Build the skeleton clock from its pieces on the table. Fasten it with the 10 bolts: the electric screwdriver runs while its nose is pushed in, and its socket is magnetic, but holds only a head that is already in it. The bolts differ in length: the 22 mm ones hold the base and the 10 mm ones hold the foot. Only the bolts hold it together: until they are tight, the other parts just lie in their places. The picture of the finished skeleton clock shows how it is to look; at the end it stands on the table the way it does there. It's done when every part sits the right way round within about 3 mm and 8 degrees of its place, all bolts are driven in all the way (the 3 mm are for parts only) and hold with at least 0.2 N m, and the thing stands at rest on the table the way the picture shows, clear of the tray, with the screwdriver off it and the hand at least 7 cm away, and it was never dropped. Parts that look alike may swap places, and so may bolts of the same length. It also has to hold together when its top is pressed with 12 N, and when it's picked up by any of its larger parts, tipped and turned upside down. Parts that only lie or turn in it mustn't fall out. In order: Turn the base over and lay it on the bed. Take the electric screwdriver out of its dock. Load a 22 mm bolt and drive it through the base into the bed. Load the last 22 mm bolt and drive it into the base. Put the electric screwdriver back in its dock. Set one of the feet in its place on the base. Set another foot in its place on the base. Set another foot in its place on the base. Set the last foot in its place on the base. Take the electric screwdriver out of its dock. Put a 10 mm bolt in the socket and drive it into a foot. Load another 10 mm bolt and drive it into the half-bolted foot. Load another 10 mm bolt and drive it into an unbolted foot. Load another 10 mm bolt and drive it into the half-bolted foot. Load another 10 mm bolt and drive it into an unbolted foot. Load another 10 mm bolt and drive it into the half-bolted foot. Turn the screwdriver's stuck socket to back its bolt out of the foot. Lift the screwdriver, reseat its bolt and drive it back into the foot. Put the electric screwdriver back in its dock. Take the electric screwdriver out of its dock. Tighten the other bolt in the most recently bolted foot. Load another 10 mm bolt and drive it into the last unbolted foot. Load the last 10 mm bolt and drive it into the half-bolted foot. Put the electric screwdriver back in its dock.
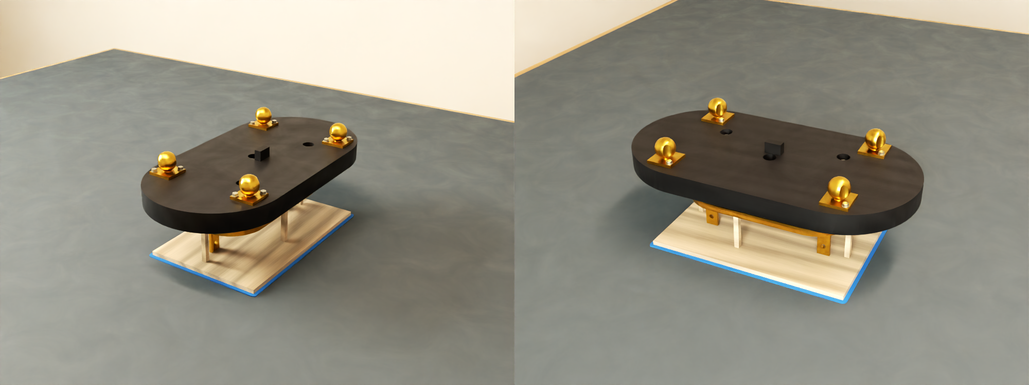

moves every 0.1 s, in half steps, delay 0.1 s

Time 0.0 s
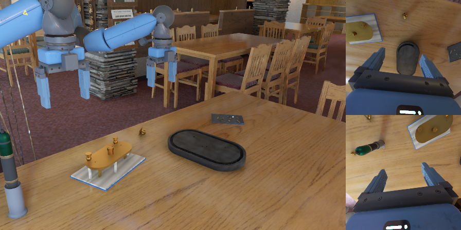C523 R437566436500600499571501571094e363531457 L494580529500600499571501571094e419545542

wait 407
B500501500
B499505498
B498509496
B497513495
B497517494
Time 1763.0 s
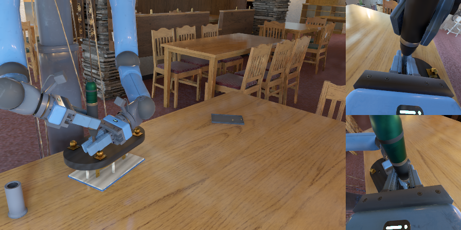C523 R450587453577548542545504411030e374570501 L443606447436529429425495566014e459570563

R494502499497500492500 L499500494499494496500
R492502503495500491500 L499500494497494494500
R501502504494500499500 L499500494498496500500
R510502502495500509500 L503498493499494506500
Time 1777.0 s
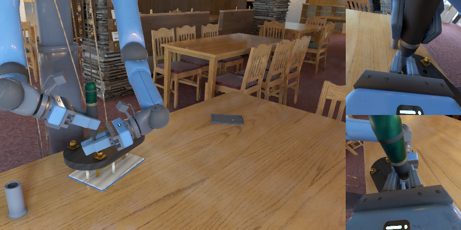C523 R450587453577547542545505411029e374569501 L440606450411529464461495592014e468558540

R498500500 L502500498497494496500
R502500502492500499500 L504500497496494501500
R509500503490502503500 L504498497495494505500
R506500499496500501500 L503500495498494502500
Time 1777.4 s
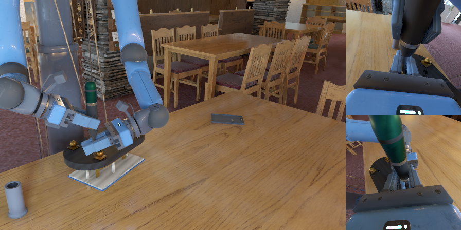C523 R450587453577549541545504411030e374570502 L441606449413528461458497591014e467559542

R499500496499500494500 L501502496501494496500
R493500497498498488500 L501502496501494494500
R494500501 L502502498499496494500
R505500503494500501500 L504500497496494501500
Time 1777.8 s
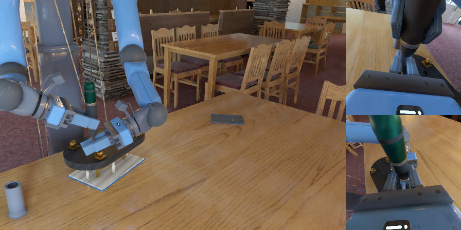C523 R449587453578546542545504411029e374570501 L440606449415531458455496589014e466560544

R513500504493500509500 L506498497495494507500
R508500501496500503500 L506500497498494502500
R500500498499500494500 L501502496501494496500
R493500497498500490500 L499502496499496494500
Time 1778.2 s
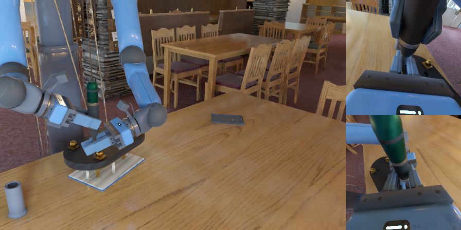C523 R450587453577548542545504411030e374569501 L441606449416529453450496587014e466562546

R494500499497500490500 L500502498497494496500
R505502503494500501500 L504500497496494501500
R511502504493500507500 L504498497497494505500
R506502501496500503500 L504500497499494504500
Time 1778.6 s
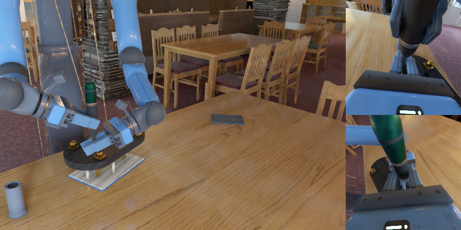C523 R450587453578548541545503411029e373570502 L441606449418529450447497585014e465563549

R499500496499498496500 L501500496502494498500
R493500497501500492500 L501500496501496494500
R494500501497500490500 L502500498497496494500
R503502504492500499500 L504498497494492501500
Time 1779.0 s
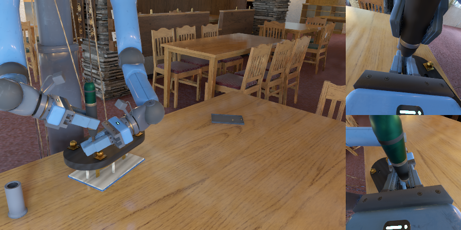C523 R450586452578546542545504411029e374569501 L441606448420531449445496584014e464564550

R511502504493498509500 L506498497495492507500
R508502499497498505500 L504498497501494504500
R499500496499500496500 L502502498501494496500
R493500497498500490500 L502502498499494494500
